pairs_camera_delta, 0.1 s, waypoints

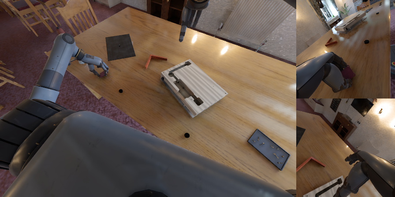R 159 -298 442, 0 47 88, 36 -82 44, 96, tips 17 -13 122, 29 106 123, 6 107 125, -18 107 121. L -308 -161 662, 4 59 81, -97 22 -12, 26, tips 17 -27 123, 26 -70 124, 6 -70 124, -13 -41 61. Base. Head 21 62. Camera 529, 0 -47 -88

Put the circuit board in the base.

R: position x=+0 y=+0 z=+1 | L: position x=+0 y=+0 z=+0 grip=-3 thumb thumb_x=+0 thumb_y=-1 thumb_z=+0 index index_x=+0 index_y=+1 index_z=+0 middle middle_x=+0 middle_y=+1 middle_z=+0 ring ring_x=+0 ring_y=+0 ring_z=+1 | base forward=+0 left=+0 turn_left=+0.0
